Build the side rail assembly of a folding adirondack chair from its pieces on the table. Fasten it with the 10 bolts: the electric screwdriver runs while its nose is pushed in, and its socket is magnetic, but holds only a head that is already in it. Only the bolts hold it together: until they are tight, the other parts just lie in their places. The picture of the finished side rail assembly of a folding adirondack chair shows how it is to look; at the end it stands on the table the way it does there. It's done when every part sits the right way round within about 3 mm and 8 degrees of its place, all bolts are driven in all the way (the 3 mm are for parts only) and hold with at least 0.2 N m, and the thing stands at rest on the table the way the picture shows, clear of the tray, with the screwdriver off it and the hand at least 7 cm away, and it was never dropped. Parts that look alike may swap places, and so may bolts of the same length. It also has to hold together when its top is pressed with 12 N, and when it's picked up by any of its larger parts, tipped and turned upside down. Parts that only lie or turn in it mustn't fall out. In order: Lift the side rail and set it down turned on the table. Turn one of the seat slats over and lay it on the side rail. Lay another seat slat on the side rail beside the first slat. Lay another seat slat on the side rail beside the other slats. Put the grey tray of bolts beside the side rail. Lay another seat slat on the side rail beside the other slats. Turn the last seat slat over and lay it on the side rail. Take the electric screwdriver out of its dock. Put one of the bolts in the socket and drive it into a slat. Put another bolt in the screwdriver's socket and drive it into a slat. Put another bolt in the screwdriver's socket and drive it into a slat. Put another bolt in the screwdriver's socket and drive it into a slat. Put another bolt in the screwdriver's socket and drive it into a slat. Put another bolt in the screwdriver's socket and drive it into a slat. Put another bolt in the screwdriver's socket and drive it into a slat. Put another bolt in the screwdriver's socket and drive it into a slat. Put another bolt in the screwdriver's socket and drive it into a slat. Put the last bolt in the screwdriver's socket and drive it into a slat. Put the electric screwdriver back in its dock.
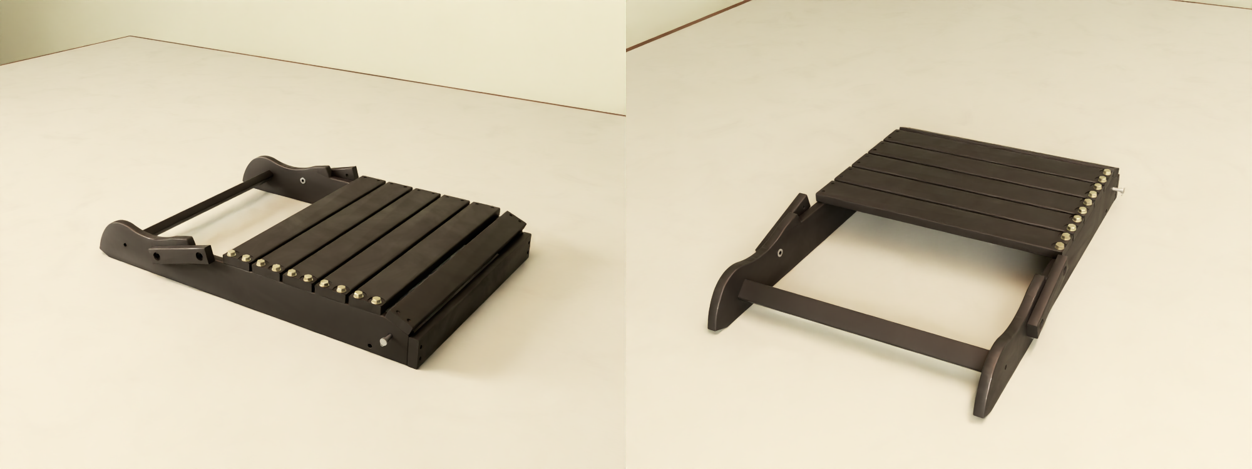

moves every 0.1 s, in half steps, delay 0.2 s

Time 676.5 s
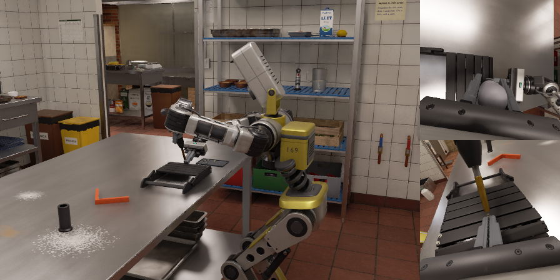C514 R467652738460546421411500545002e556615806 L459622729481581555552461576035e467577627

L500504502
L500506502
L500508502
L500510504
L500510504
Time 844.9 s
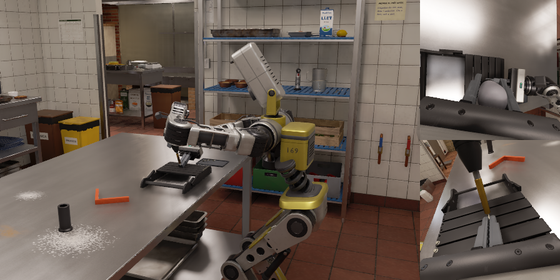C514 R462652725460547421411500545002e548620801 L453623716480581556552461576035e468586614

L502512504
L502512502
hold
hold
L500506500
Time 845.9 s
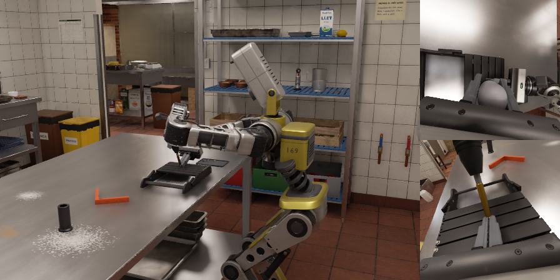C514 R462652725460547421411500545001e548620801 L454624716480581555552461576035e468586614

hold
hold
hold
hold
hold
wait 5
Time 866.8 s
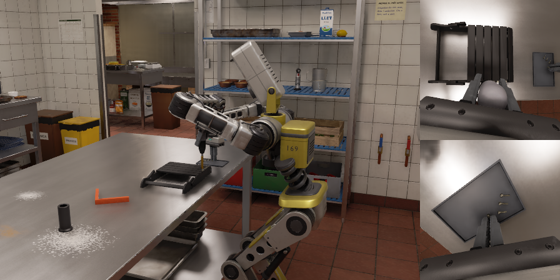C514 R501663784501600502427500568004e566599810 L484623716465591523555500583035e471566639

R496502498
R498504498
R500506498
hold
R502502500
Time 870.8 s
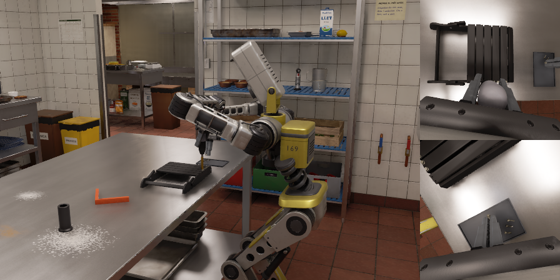C514 R490651767481592465419506558003e568601811 L484625716464591523555500583035e471567640

R436474406440486543500 L500500500
R438484408448488538500 L500502500
R440492412459492531500
R444498413474496521500
R451504419487498511500
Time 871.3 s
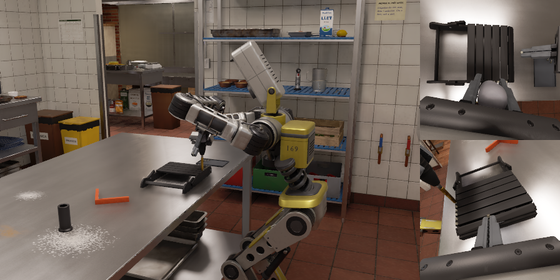C514 R473645744462553424411502546002e562613808 L484625716464591523555500583035e470567640

R458512428
R468520443 L500500500
R480522460
R489520473
R492514485e489500493
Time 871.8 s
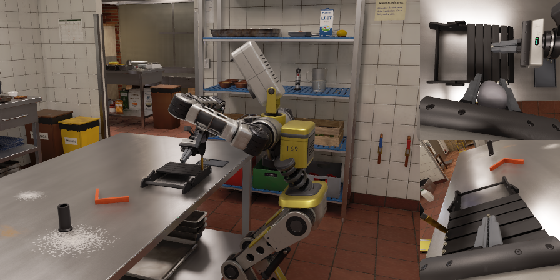C514 R463649727461547421411500545002e549619801 L484625716464591523555500583035e470567640

R497508492
R500504496
R500502498
R500500500
hold
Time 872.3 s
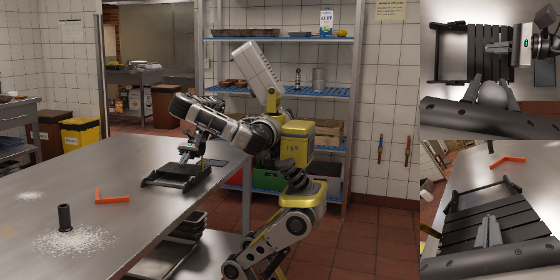C514 R462651724460547421411500545002e548619800 L484625716464591523555500583035e470567640

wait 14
L500504500
L500506500
L500508500
L500508500
L500508500
hold
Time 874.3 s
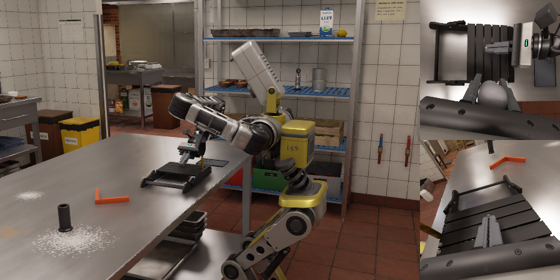C514 R462651724460547421411500545002e548619800 L484626716464590523555500583035e470567640

hold
hold
L500506500e492518503
L500508500
L500510500
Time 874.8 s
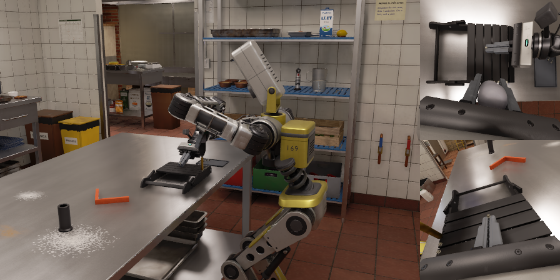C514 R462651724460547421411500545002e548619800 L484626716464590523555501583035e470568640

L500510500
hold
R500502500 L500510500
R500506500 L500510500
R500508502 L500510500
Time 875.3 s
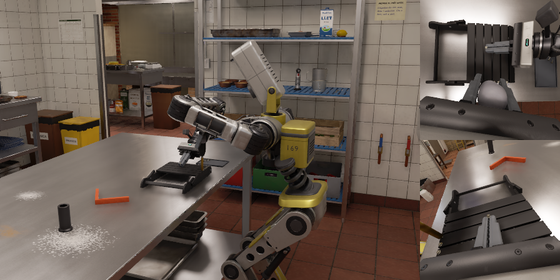C514 R462651724460547421411500545002e548619800 L484626716464590523555501583035e469569640

R498508502 L500512500
R498506502
R500506502
R500506502
hold
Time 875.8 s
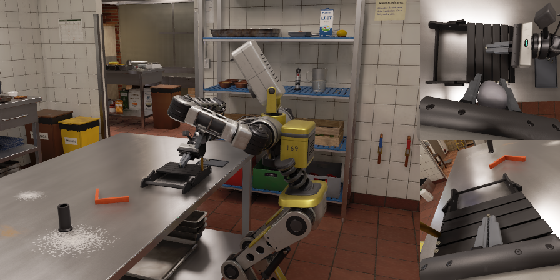C514 R462652724460547421411500545002e548620800 L484627716464590523555501583035e469569640

hold
hold
hold
L500512500
hold
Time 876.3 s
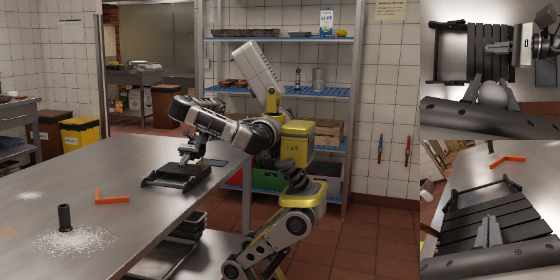C514 R462652725460547421411500545002e548620800 L484627716464590523555501583035e469569640

hold
hold
hold
hold
hold
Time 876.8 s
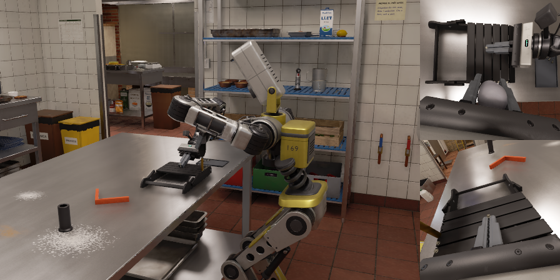C514 R462652725460547421411500545002e548620800 L484627716464590523555501583035e469570640

hold
hold
hold
L500510500
L500512500
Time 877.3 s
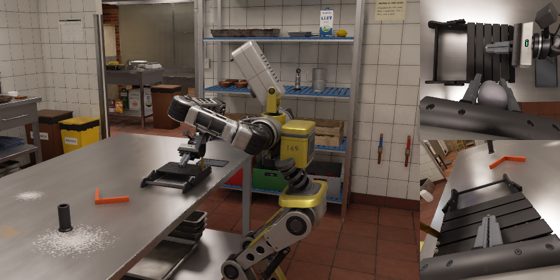C514 R462652725460547421411500545002e548620800 L484627716464590523555501583035e469570640

hold
hold
hold
hold
hold
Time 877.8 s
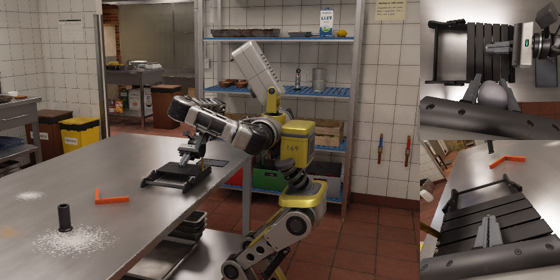C514 R462652725460547421411500545002e548620800 L484627716464590523555501583035e469570640

hold
hold
hold
hold
hold
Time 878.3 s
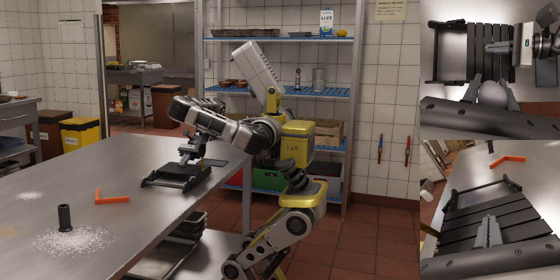C514 R462652725460547421411500545002e548620800 L484627716464590523555501583035e469570640

hold
L500510500
hold
hold
L500512502
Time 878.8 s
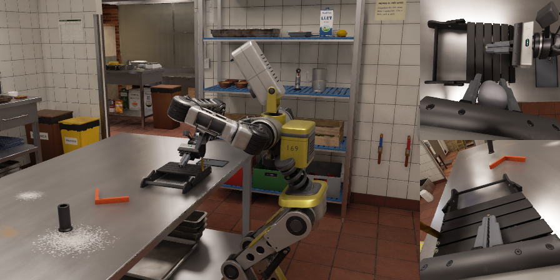C514 R462652725460547421411500545002e548620800 L484628716464590523555500584035e469570640

hold
hold
hold
hold
hold
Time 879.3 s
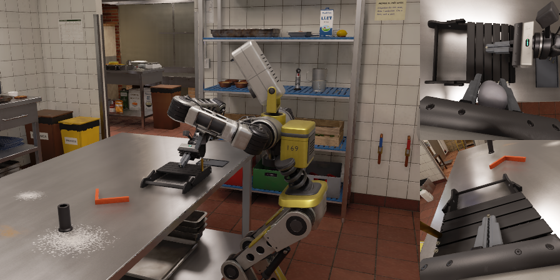C514 R462652725460547421411500545002e548620800 L484628716464590523555501583035e469570641

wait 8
L500510500
hold
L500508500
L500502500
L500496500
L500490500
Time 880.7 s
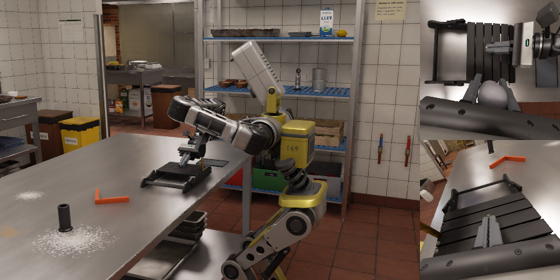C514 R462652725460547421411500545002e548620800 L484627716464590523555501583035e469570640

L498482500
L494472501502500498500
L486468499506500497500
L472474499510500497500
L457478497513500495500
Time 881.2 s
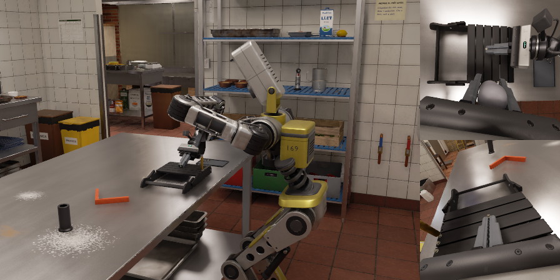C514 R462652725460547421411500545002e548620800 L484623716465591524555499583035e469569638

L447486496517500492500
L439492494521500490500
L435498495523500489500
L433498495523500489500
L433500495521500490500
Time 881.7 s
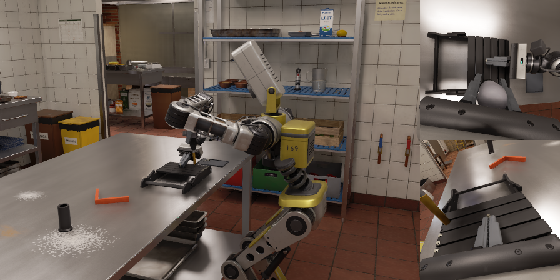C514 R462652725460547421411500545002e548620800 L471619715472588538555483582035e468577623

L437500497521500490500
L449500497517500492500
L462500498513500495500
L476502501508500497500
L490502501504500498500
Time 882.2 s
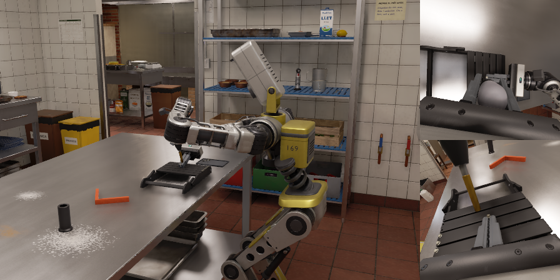C514 R462652725460547421411500545002e548620800 L455619714479582553553464577035e468586613

L498502502
hold
hold
L500498500
hold
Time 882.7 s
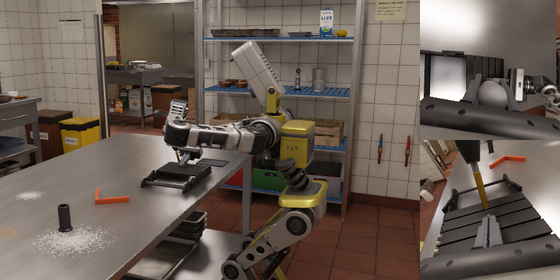C514 R462652725460547421411500545002e548620800 L453620714481581555552461576035e468587613

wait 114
L500500500
L500502502e502494500
L502508504
L503512506
L503512508
L503508506
L502504504
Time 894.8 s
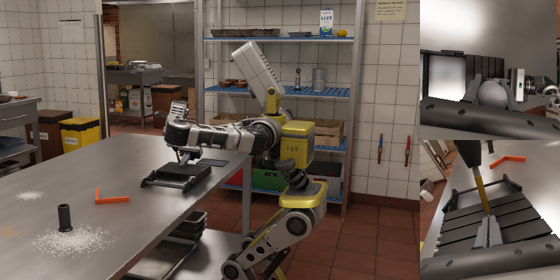C514 R462652725460547421411500545002e548621800 L453622715481581555552461576035e468587614

L502504502
L502506502
hold
L500508504
L500510504
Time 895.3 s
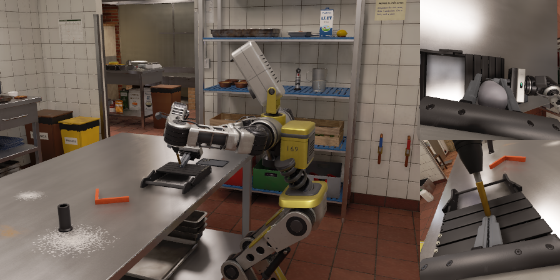C514 R462652725460547421411500545002e548621800 L454623716480581555552461576035e467587614

L500510504
hold
L500506502
hold
hold
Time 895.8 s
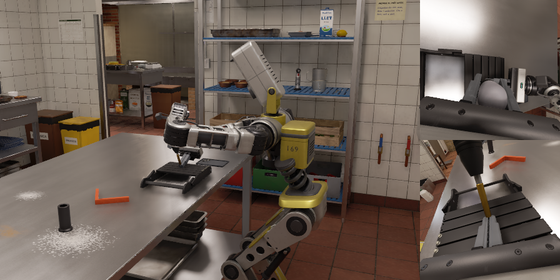C514 R462652725460547421411500545001e548621800 L454624716481581555552461576035e467587614

L498502500
L498500500
L498500500
hold
hold
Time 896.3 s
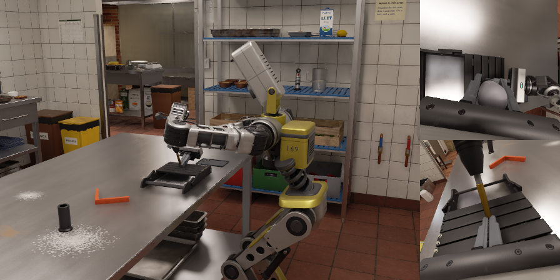C514 R462652725460547421411500545001e548621800 L454624716481581555552461576035e467587614

hold
hold
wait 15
R500506500500500500514
R500506500500500500512
hold
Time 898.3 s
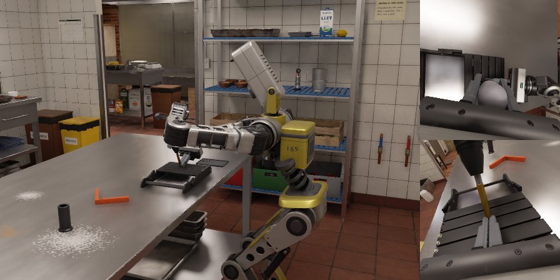C514 R462652725460547421411500545003e548621800 L454624716481581555552461576035e467587614

hold
hold
R502504502
R502500504 L500496500
R505494512
R510486519 L500496498
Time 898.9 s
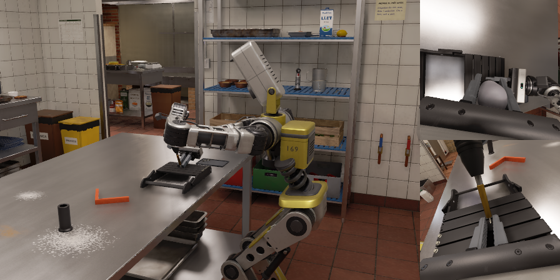C514 R462652725460546421411500545013e548621800 L453624716481581555552461576035e467587615

R517480530 L504494498
R525478542502500500495 L510494497496500502500
R534480557504498500500 L526494495490500505500
R544486570506496501500 L542492494485500508500
R551492579521490504500 L556490494481500510500
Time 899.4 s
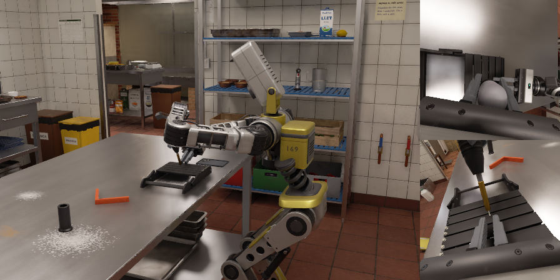C514 R466648733460547421411500545006e556618805 L455623716480582554552463577035e467585615

R555498583537482506500e545456523 L564490493477500511500
R551502583555472508500 L567490491475500511500
R547506583571462508500 L569490491475500513500e506448552
R539508586577452504500 L568492493477500512500
R532512593578446500500 L560496494479500510500
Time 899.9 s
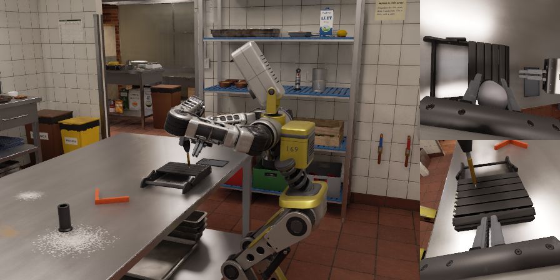C514 R480647754469569435405483527006e566607810 L470621714471588537555484582035e468575625

R527516598576444494500 L544500495485500506500
R521514598571442488500 L528500497490500503500
R517518585561450487500 L516502498494500503500
R513524565547460489500
R508528541529474493500 L502500502500500500500
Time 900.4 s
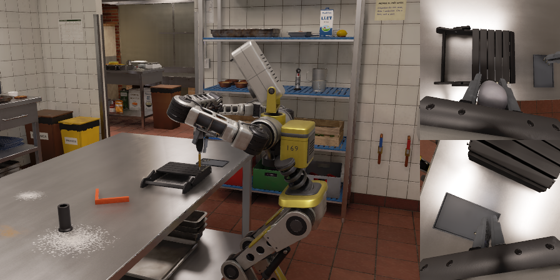C514 R488650778494598483406488467006e560599808 L482620712464590524555500583035e470568635

R502528520516488496500 L500500500
R501522506506496499500
R500512500502498500500
R500504500 L500498500
hold
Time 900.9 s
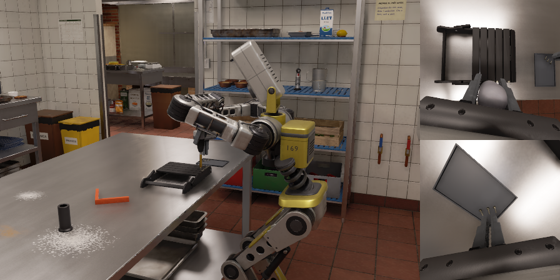C514 R490656786499600501413500451006e558600808 L483621712464590523555501583035e470568635

hold
R500500500
hold
hold
hold
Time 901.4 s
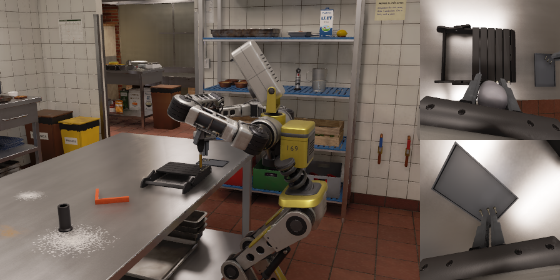C514 R490657786499600502413500451006e558600808 L483621713464590523555501583035e470568635

hold
hold
hold
hold
hold
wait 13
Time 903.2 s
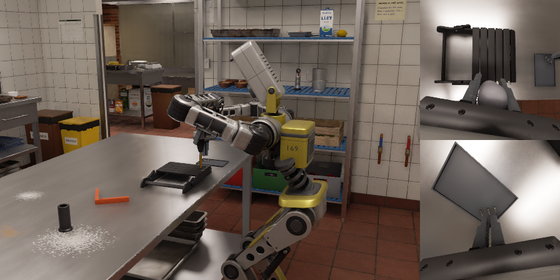C514 R490657786499600502413500451006e558600808 L483621713464590523555501583035e470568635

hold
hold
hold
hold
hold
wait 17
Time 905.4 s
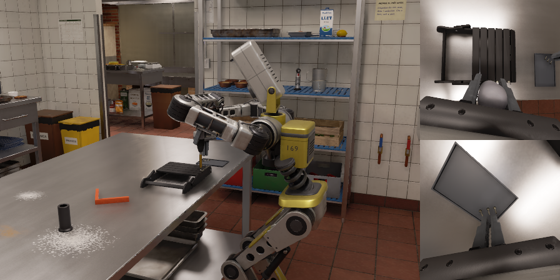C514 R490657786499600501413500451006e558600808 L483621713464590523555501583035e470568635

hold
hold
hold
hold
hold
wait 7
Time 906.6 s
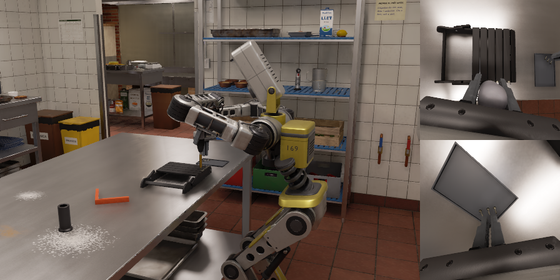C514 R490657786499600502413500451006e558600808 L483621713464590523555501583035e470568635

hold
hold
hold
hold
hold
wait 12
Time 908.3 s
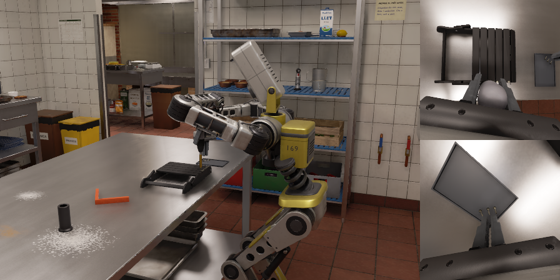C514 R490657786499600501413500451006e558600808 L483621713464590523555501583035e470568635

hold
hold
hold
hold
hold
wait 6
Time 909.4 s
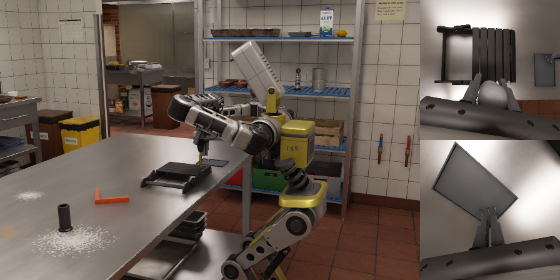C514 R490657786499600502413500451006e558600808 L483621713464590523555501583035e470568635

hold
hold
hold
hold
hold
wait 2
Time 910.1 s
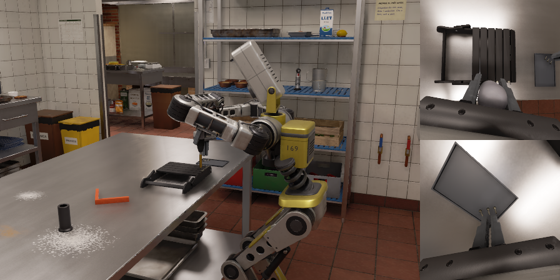C514 R490657786499600502413500451006e558600808 L483621713464590523555501583035e470568635

hold
hold
hold
hold
hold
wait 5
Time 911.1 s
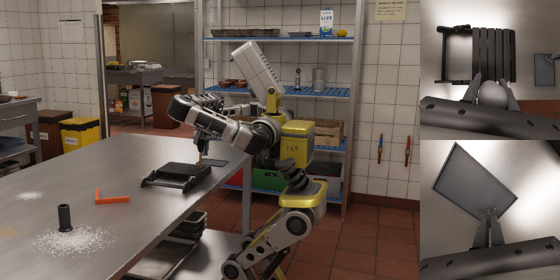C514 R490657786499600501413500451006e558600808 L483621713464590523555501583035e470568635

hold
hold
hold
hold
hold
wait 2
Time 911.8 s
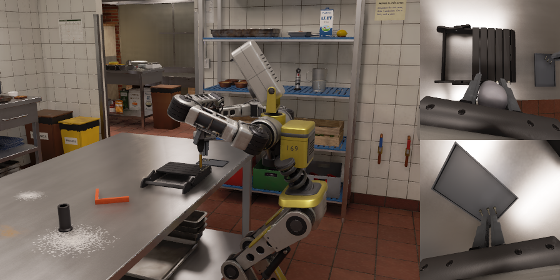C514 R490657786499600502413500451006e558600808 L483621713464590523555501583035e470568635

hold
hold
hold
hold
hold
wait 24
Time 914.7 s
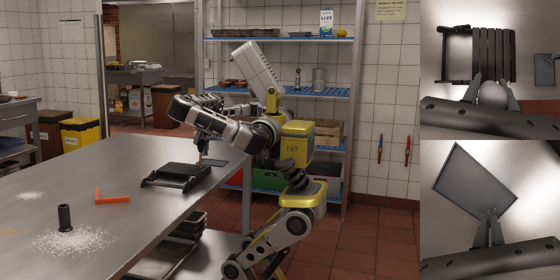C514 R490657786499600501413500451006e558600808 L483621713464590523555501583035e470568635

hold
hold
hold
hold
hold
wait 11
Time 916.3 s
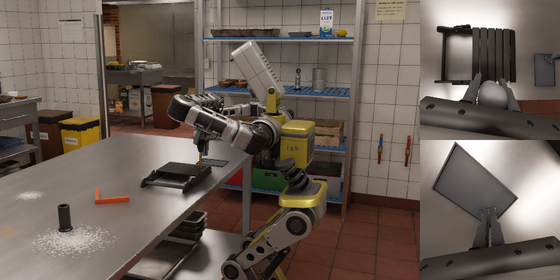C514 R490657786499600502413500451006e558600808 L483621713464590523555501583035e470568635

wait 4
R500502500 L500500500
R500508500 L500502500
R502516500500498500500 L502506500
R502522500500496500500 L502506502
R502524502500496500500 L502506502
R502524502500496500500 L500504500
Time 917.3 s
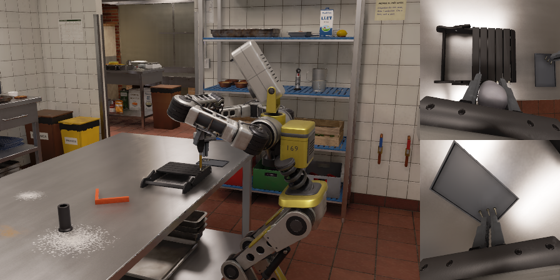C514 R490659786499600501413500450006e558601808 L483622713464590523555501583035e469569636

R500518502 L500504498
R500512500
L500502500
L500502500
hold
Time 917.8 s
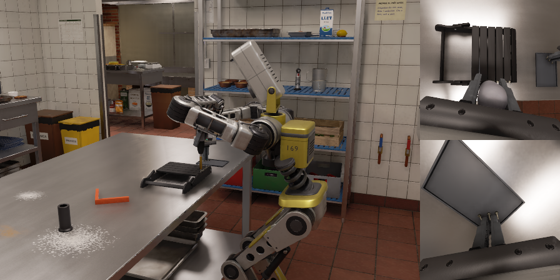C514 R490664786499600502415500448006e558602808 L483623713464590523555501583035e469569636

L502500500
R500502498500500500494
hold
hold
hold
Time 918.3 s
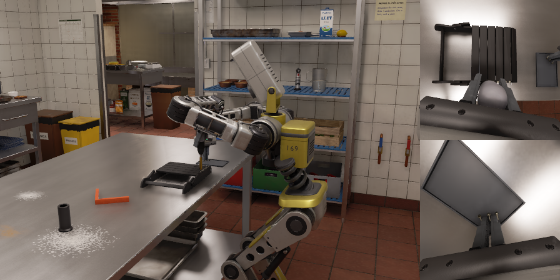C514 R490664786499600502415500448002e558602808 L483624713464590523555501583035e469569636

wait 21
R500500500
R500494500 L500500500
R500484498498502500500
R499468488492506503500 L502502500
R497460474484514504500
